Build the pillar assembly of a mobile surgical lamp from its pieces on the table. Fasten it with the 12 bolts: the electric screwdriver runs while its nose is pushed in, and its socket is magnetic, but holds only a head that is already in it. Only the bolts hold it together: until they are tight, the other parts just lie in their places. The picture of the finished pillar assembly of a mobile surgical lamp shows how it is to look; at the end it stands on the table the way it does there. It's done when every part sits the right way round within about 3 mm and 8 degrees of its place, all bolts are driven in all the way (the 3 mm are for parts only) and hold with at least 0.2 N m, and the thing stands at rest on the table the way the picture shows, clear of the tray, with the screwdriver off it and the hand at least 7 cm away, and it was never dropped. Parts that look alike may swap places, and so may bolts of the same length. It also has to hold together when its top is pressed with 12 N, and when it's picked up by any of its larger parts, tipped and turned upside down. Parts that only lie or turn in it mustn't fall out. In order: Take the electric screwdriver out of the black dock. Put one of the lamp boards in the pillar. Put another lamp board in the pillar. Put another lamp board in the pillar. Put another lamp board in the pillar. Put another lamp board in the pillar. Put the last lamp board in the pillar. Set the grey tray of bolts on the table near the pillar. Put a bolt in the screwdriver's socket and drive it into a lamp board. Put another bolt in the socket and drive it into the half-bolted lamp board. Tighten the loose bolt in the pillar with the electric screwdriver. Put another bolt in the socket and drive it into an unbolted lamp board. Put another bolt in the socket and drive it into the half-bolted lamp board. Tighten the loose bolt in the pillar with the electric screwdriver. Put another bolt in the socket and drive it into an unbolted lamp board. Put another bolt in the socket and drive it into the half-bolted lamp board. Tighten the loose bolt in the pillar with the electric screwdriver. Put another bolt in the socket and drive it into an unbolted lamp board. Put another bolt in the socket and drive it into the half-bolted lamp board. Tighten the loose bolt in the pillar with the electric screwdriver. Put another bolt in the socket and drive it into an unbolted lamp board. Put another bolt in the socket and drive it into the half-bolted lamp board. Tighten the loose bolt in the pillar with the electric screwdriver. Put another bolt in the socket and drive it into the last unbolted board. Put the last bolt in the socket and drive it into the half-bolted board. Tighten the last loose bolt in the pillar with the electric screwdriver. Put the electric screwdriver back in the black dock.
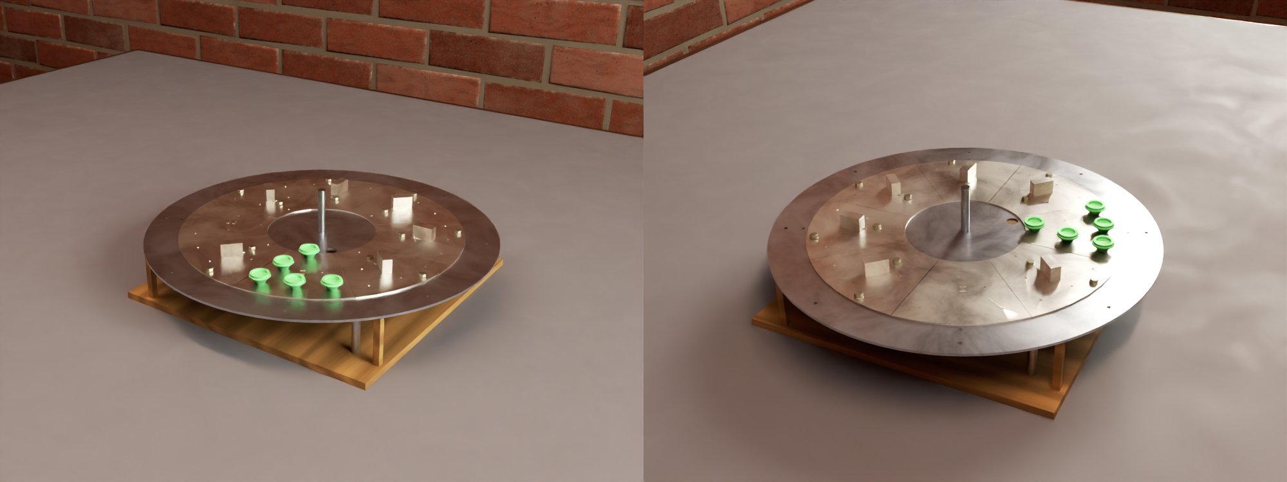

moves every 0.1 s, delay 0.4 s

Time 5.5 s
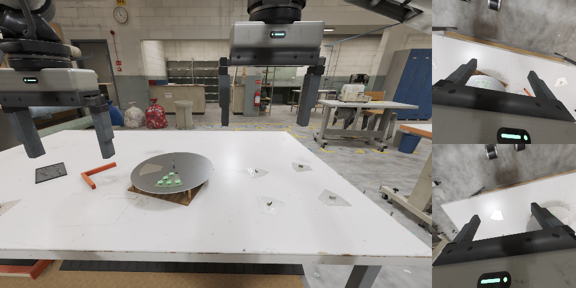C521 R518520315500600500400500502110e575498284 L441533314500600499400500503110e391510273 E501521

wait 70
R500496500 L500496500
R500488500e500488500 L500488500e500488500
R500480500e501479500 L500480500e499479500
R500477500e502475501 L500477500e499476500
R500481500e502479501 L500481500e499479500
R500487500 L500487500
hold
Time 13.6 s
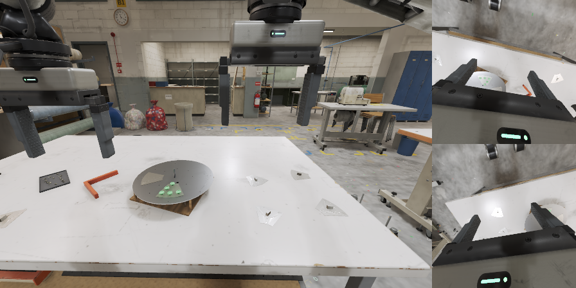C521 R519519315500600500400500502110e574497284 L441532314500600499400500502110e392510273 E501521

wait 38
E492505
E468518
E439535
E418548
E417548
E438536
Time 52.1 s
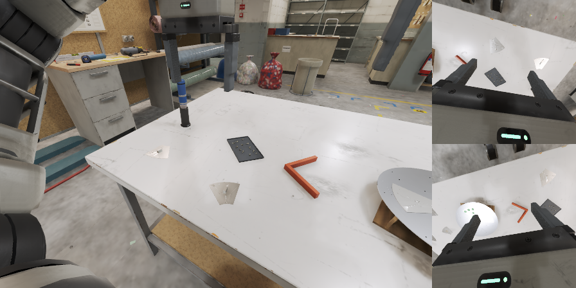C535 R560513295500600500415500552110e593491239 L493526331503600496415505552110e429504321 E531535

L526490482482497480500e490504497
L528482483480495477500e490505497
L528474485477492475500e488507498
L528466490474490474500e487508497
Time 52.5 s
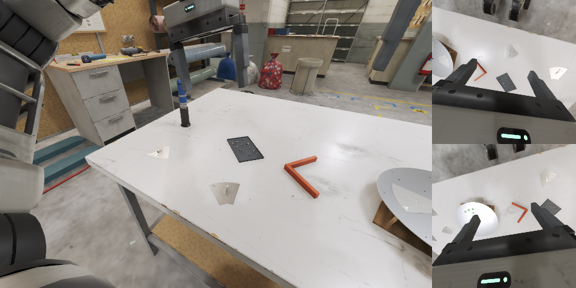C535 R560513295500600500415500552110e593491239 L501526326523595480418530548110e426506321 E531535

L526458497472487473500e487508497
L523450506470484472500e486510496
L517444518468481472500e485510496
L510442532465479472500e485511495
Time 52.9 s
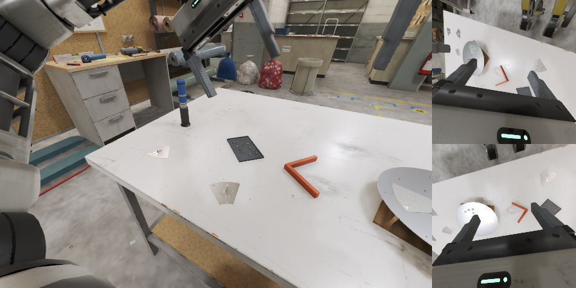C535 R560513295500600500415500552110e593491239 L513517319555572457431568526110e421509319 E531535

L502443547463477473500e485511495
L492448562461475475500e485512494
L481458574458474476500e485511494
L472473584457473478500
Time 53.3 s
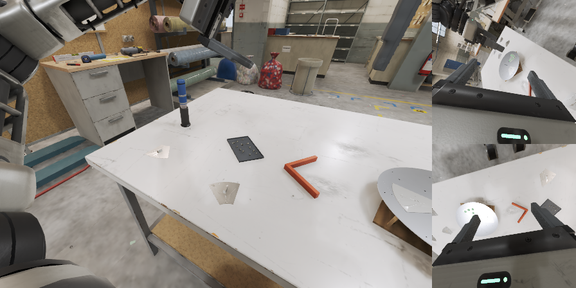C535 R560513295500600500415500552110e593491239 L521495323586522453463590475110e415512318 E531535

L465490589458472482500e487511493
L464507587462471487500
L468521580469470494500e495502496
L470531573474470500500
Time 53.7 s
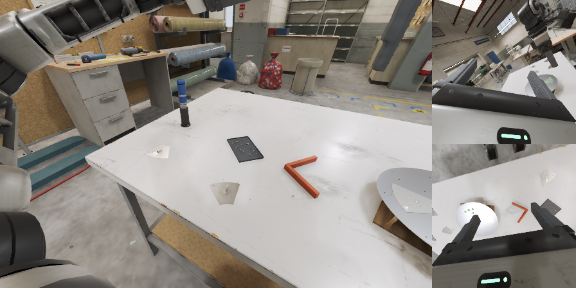C535 R560513295500600500415500552110e593491239 L517475351595471490512563423110e409518316 E531535

L469537564477471504500
L466543556477473506500e501497500
L464545546478475507500
L463547537479476508500
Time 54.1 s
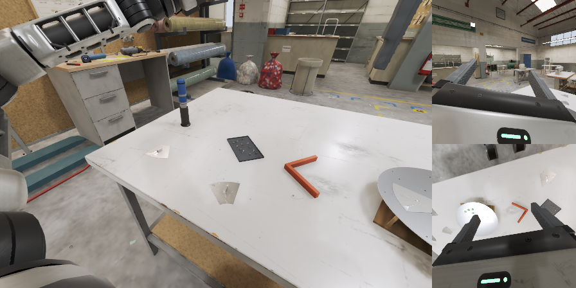C535 R560512295500600500415500552110e592490239 L503479386582467546553515417110e407518314 E531535

L463546529480478508500
L464544521481481508500
L466541514482483508500
L468538508483485507500
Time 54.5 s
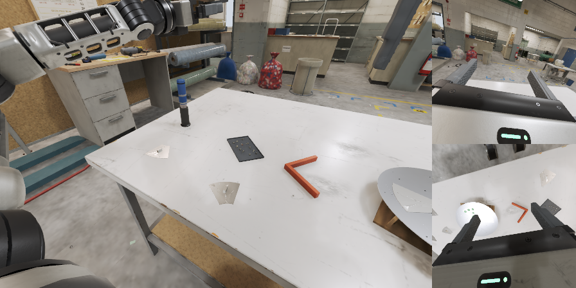C535 R560513295500600500415500552110e592490239 L489498408559494580580498441110e407517314 E531535

L472533504485487507500
L476529501487489506500
L480524499489491505500
L484519498491493504500e501496499
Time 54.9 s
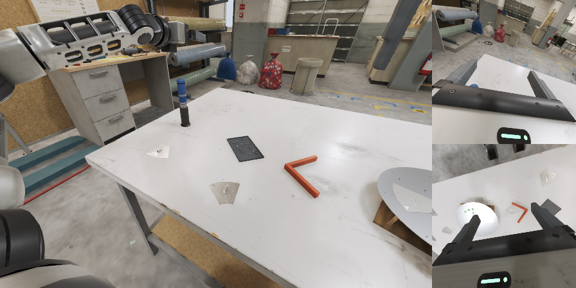C535 R560513295500600500415500552110e592490239 L474516416534524591594495466110e407517314 E531535

L488513498493495503500
L493507498496497502500
L496504499498499501500
L499501500
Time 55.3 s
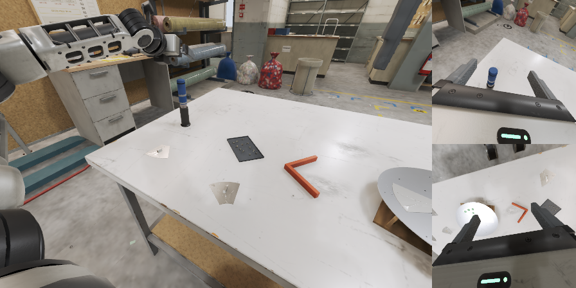C535 R560513295500600500415500552110e592490239 L464528417518542589598498481110e408516314 E531535

hold
hold
hold
hold
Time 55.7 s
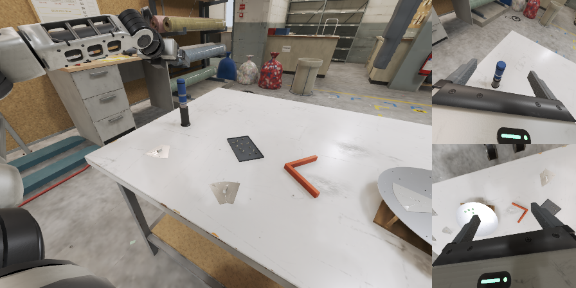C535 R560512295500600500415500552110e592490239 L461531416514547587599500484110e408516314 E531535

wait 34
L500502500501500500460
L500506501503500499500
L500514501507500499500
L499523500512500498500
L499529499515500498500
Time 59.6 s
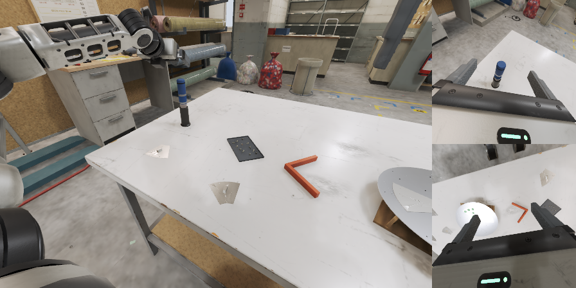C535 R560512295500600500415500552110e592490239 L461531416514547587599500484109e408516314 E531535

L500533499517500497500e490529497
L501533499518500497500
L501535501517500498500
L501533504515500498500
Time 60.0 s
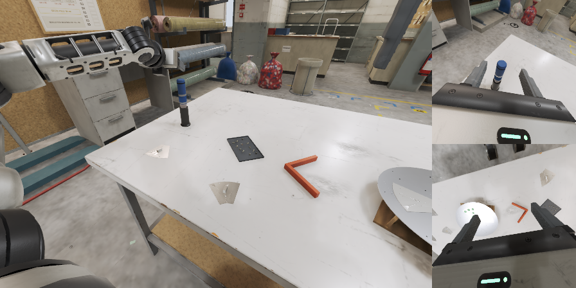C535 R560512295500600500415500552110e592490239 L461538416515536592599499485070e404523312 E531535

L501530506511500498500
L501525506508500498500
L501517505505500499500
L501510504503501500500
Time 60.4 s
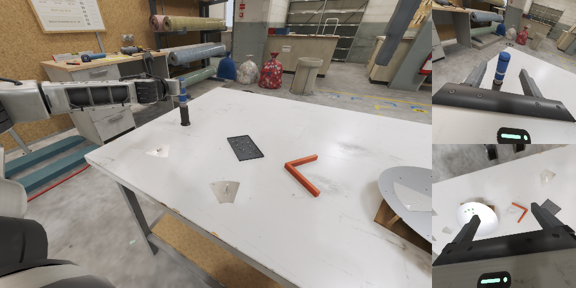C535 R560511295500600500415500552110e592490239 L461552416515512598599500485070e403531313 E531535

L500504502
hold
hold
hold
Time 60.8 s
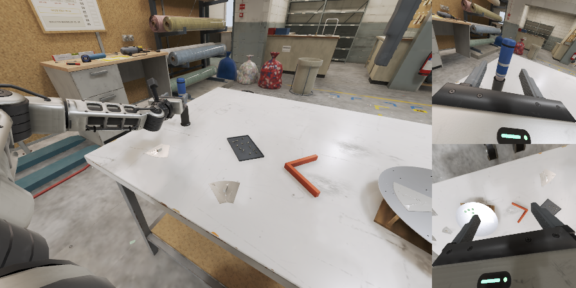C535 R560512295500600500415500552110e592490239 L461561419515501599599499485070e407534316 E531535

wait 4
L501502503
L502504507
L504506513
L505508518
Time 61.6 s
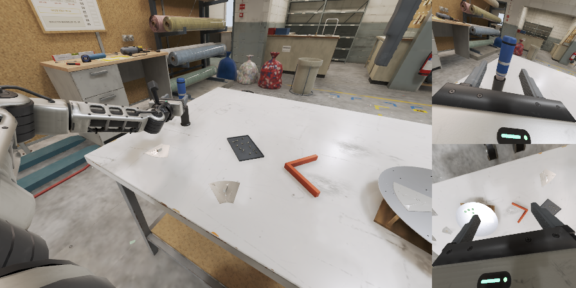C535 R560512295500600500415500552110e592490239 L461562419516501599599500484070e407534316 E531535

L505510521
L504509523
L504506522
L503503519500499499500
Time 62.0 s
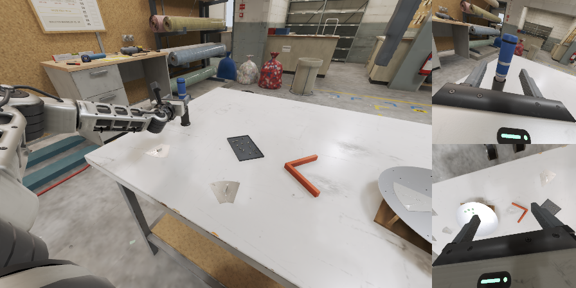C535 R560512295500600500415500552110e592490239 L463564424516501599599500484070e411535320 E531535

L503501517
L502501516
L502500513
L501500510
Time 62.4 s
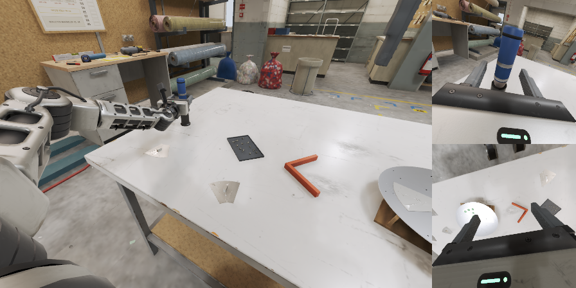C535 R560512295500600500415500552110e592490239 L464567433515500599599499485070e419537324 E531535

hold
L500500502
hold
L500500500500500501460
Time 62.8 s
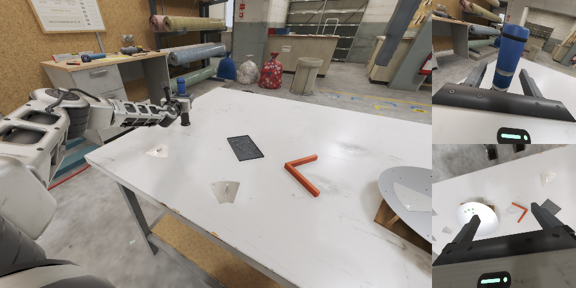C535 R560512295500600500415500552110e592490239 L465567439515500599599499485070e425539327 E531535

L500500501500500501460
L500500501500500500460
L501500501500500500466
hold
hold
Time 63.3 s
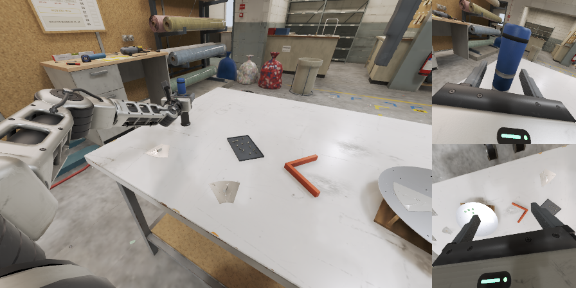C535 R560512295500600500415500552110e592490239 L465567440515501599599500485043e425539327 E531535

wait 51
L501499501
L500497501
L500491501
L500483501
L500475500e496487498
Re500500500 L501468500
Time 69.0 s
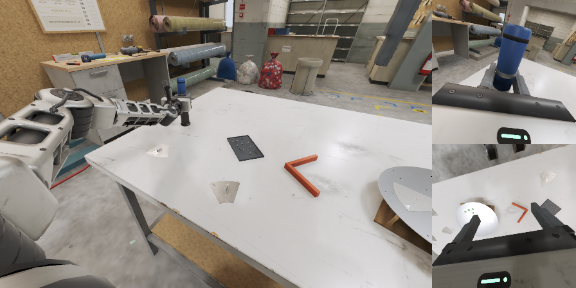C535 R560512295500600500415500552110e592490239 L465567440515501599599500485034e425538327 E531535

L501463500e495482497
L500462499
L500460498500501499500
L503464496
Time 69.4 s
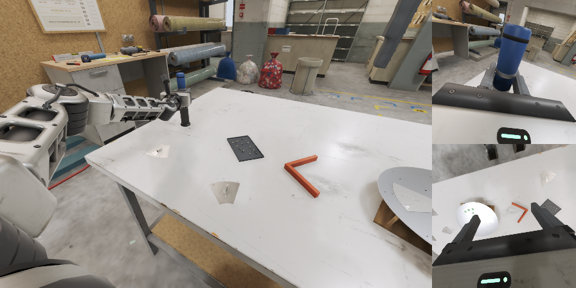C535 R560512295500600500415500552110e592490239 L465559440515501599599500485034e424535326 E531535

L507471490501503500500
L513478482501505500500
L518485472500508500500
L525490463500510500500
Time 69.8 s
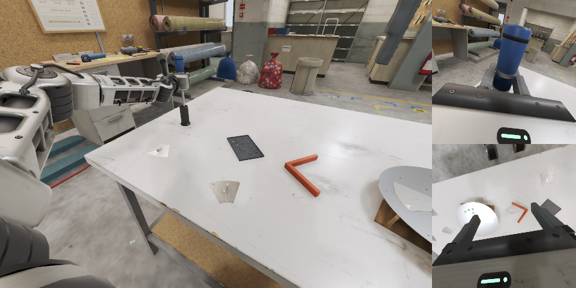C535 R560511295500600500415500552110e592490239 L466542439516501599599499484034e421527324 E531535

L527495458500511500500
L528497456500511500500
L528499455500512500500
L529499455500512500500
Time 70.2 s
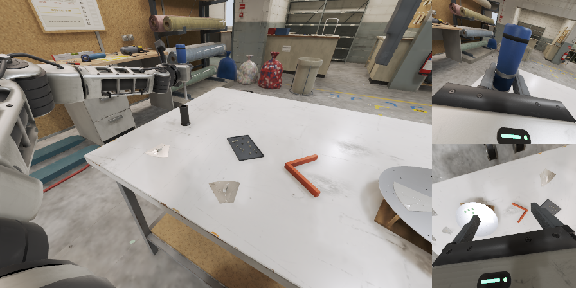C535 R560511295500600500415500552110e592490239 L473535428526501597597499474034e413524320 E531535

L529499455500512500500
L529499454501512500500
L528500454501511500500
L528499455500511500500
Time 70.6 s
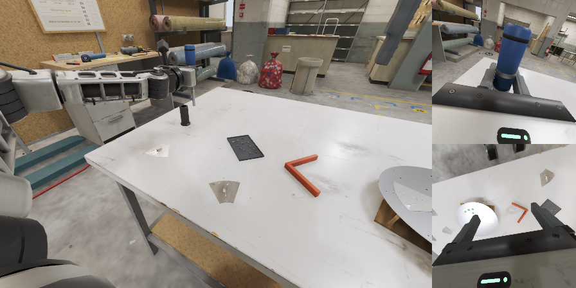C535 R560511295500600500415500552110e592490239 L485535409542501591591499458034e406526315 E531535

L528498456500512500500
L527497456500512500500
L527498455500512500500
L527498455500512500500
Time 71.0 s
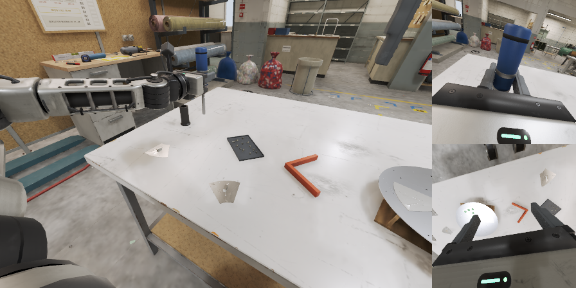C535 R560511295500600500415500552110e592490239 L497535389556500583583499444034e402528312 E531535

L526498458500511500500e502495502
L523498462500509500500
L518498470500507500500
L512500480500505500500
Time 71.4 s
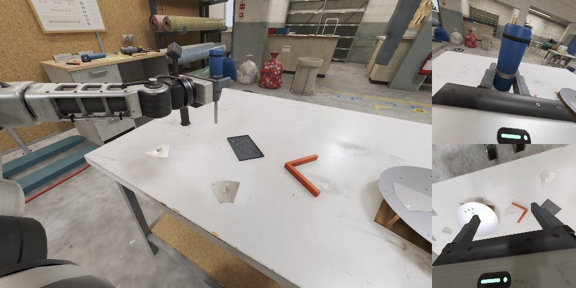C535 R560511295500600500415500552110e592490239 L508534370570500572572499430034e401529311 E531535

L506499489500503500500
hold
hold
hold
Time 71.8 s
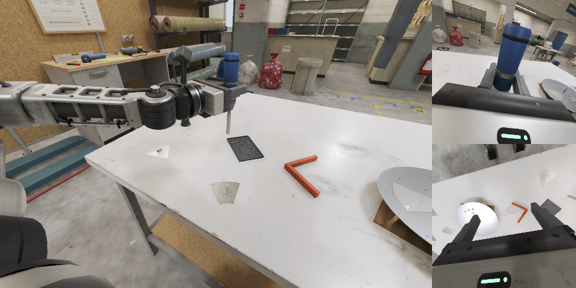C535 R560512295500600500415500552110e592490239 L516534357577500564564500423034e402528312 E531535

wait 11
E490500
E467501
E435503
E402504
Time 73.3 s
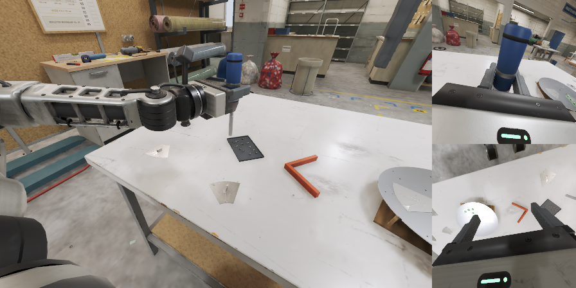C535 R560512295500600500415500552110e592490239 L516534356577500563563500423034e402528312 E531535

E374505
E356506
E348507
E353507
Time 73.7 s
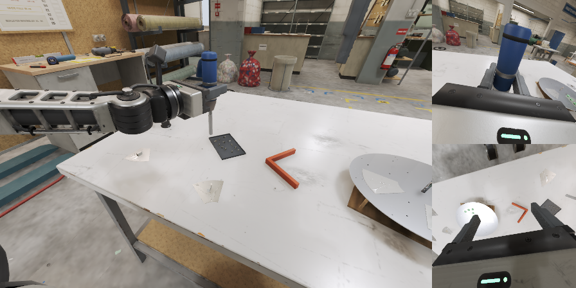C536 R544512306500600500405500532110e587490259 L488534357562500579579500438034e386527289 E518536

E368506
E394504
E428503
hold
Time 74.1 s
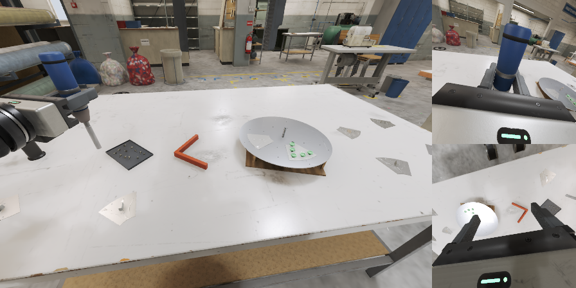C537 R489511318500600500404500471110e552489305 L414533326504500600600500496034e371527212 E483537

hold
hold
hold
hold
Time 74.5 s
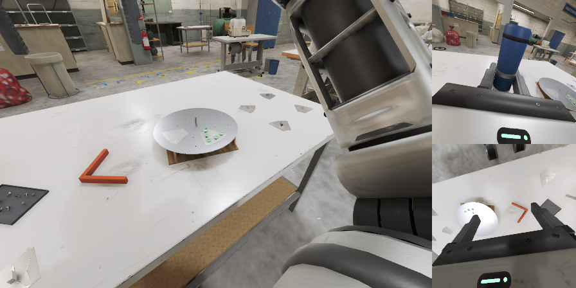C538 R457511308500600500422500438110e520489319 L384533288467500595595500533034e386526166 E461538

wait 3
R501501504500502500500
R502504515500508501500
R504510532499517503500
R508516548498525504500
R515523562498532503500e528514516
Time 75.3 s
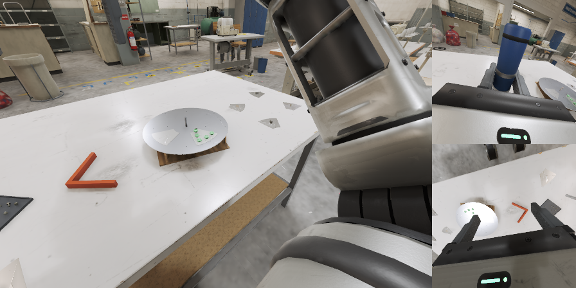C538 R455511307500600500423500436110e519489319 L383533286466500594594500534034e387526164 E460538

R524530573498538503500
R534537579498543503500e539521518
R545546581498545501500
R555553578499546499500e544526514
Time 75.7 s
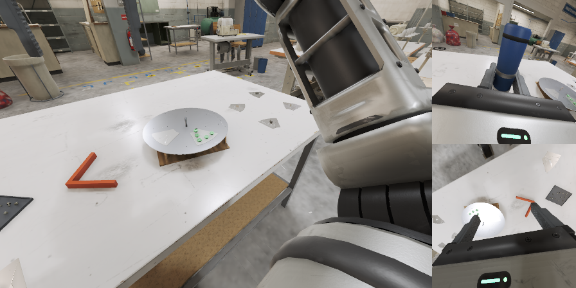C538 R458516323496600498408496461110e527494325 L383533286466500594594499534034e387527164 E460538

R563557571499545498500
R568557560499541498500e543525505
R567555548499536497500
R561548535500531496500
